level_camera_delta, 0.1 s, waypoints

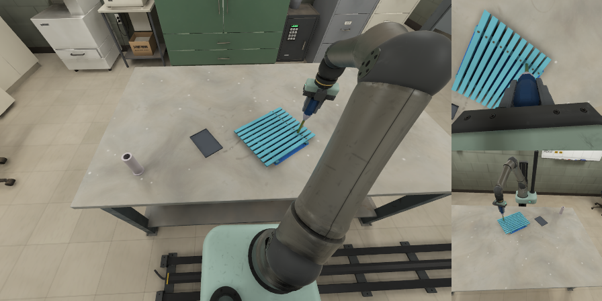R 351 499 562, -1 100 1, 96 1 -28, 33. Base. Camera 670, 0 82 58, 100 0 0

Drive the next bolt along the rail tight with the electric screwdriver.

R500503500499500500490 B500500500
